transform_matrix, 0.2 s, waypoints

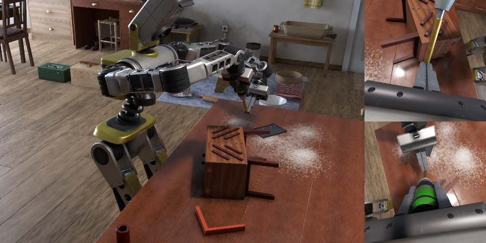R 402 141 307, -1 58 -82, 100 0 -1, 37. L 400 234 187, 0 -75 -66, -100 0 0, 2. Base. Camera 987 -1352 885, -45 79 -41, 86 50 2
right matrix: 0.004 1.000 -0.009 0.402 0.816 0.002 0.578 0.141 0.578 -0.010 -0.816 0.307; gripper: 0.037
left matrix: 0.007 -1.000 0.000 0.400 -0.662 -0.005 -0.750 0.234 0.750 0.005 -0.662 0.187; gripper: 0.002
base: 0.000 0.000 0.000

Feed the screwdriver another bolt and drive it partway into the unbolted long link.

right matrix: 0.004 1.000 -0.003 0.402 0.812 -0.001 0.583 0.141 0.583 -0.005 -0.812 0.309; gripper: 0.000
left matrix: 0.006 -1.000 0.002 0.401 -0.656 -0.006 -0.755 0.231 0.755 0.003 -0.656 0.190; gripper: 0.000
base: -0.001 0.000 0.000
